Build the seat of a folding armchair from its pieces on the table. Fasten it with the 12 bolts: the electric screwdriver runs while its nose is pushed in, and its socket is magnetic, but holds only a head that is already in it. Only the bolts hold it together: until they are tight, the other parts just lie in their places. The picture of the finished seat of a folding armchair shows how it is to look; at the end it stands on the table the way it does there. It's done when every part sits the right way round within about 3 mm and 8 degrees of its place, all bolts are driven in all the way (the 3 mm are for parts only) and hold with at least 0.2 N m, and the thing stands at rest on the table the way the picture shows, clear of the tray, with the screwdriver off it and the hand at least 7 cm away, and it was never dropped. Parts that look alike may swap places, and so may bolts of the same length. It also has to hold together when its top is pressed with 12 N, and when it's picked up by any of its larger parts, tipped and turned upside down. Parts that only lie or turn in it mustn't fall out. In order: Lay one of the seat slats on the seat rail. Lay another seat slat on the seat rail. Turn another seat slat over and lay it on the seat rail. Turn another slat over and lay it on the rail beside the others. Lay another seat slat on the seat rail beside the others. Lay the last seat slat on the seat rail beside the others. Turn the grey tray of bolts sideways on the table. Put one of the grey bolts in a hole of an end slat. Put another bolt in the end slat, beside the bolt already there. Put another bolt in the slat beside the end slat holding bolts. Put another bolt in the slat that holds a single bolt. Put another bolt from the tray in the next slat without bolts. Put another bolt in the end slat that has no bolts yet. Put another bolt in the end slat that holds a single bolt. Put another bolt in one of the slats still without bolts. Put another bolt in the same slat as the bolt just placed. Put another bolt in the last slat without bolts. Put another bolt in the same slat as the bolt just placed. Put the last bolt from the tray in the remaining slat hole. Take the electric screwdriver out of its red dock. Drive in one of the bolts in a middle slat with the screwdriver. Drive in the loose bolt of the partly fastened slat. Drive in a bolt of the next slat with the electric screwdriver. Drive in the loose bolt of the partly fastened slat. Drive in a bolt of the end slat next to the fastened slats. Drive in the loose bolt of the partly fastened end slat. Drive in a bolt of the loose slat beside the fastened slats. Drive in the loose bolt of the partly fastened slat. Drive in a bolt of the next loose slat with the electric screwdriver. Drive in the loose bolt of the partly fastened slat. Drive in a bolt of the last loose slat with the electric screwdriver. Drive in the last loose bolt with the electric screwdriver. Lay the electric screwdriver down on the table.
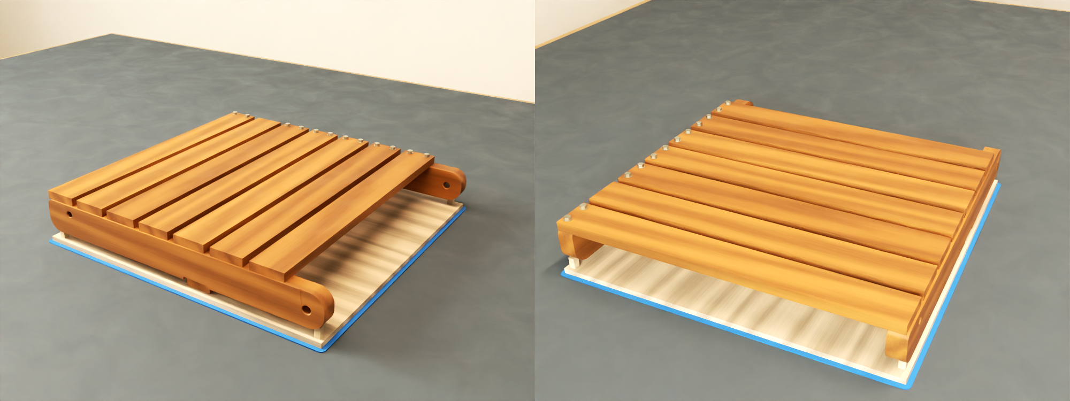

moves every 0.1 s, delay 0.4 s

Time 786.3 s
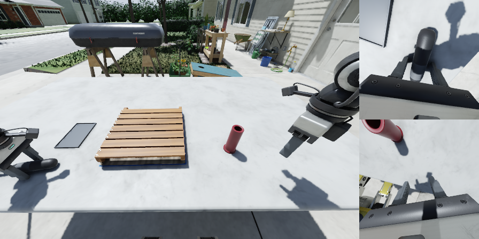C540 R580574303500600500585500553052e628522250 L375603304500600500518500402056e372530234 E500540

hold
L500499500
L500487500
L501473501
R500500500 L501459501
L501452500
L500456500
L500466500
L499481500
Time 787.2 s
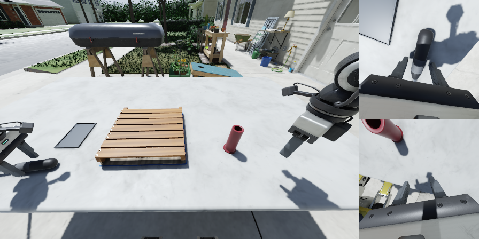C540 R580574303500600500585500553052e628522250 L375595304500600500518500402056e372528233 E500540

hold
hold
hold
hold
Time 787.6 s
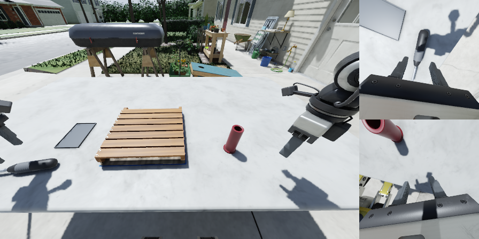C540 R580574303500600500585500553052e628522250 L375578304500600501518501402056e372525232 E500540

hold
hold
hold
hold
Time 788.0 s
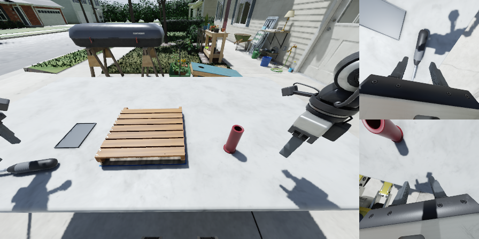C540 R579574303500600500585500553052e628522250 L375578304500600500518500402056e372525232 E500540

hold
hold
hold
hold
